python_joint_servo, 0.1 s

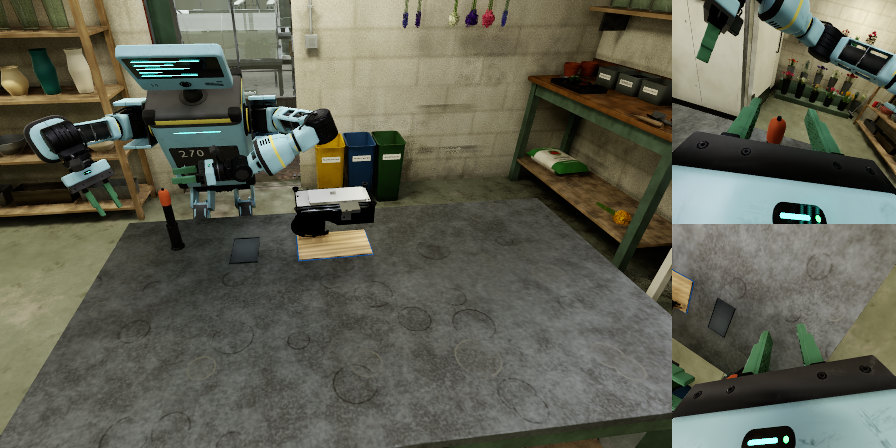R joints 127 33 -78 73 -80 85 4, 642 -162 1049, 20 36 -91, 64 -75 -16, 35. L joints 133 41 -119 128 -82 -22 -11, 426 -33 1035, 17 -98 1, -98 -17 0, 62. Torso joints 370. Base. Camera 1643 348 1593, -84 10 -54, 12 99 0
right.servo_j([2.224, 0.573, -1.363, 1.282, -1.399, 1.476, 0.061])
right.gripper.move(0.035)
left.servo_j([2.322, 0.723, -2.070, 2.231, -1.430, -0.391, -0.196])
left.gripper.move(0.062)
torso.move(0.370)
base.move(0.000, 0.000, 0.000)

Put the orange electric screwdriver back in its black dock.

left.servo_j([2.324, 0.724, -2.066, 2.232, -1.429, -0.389, -0.194])
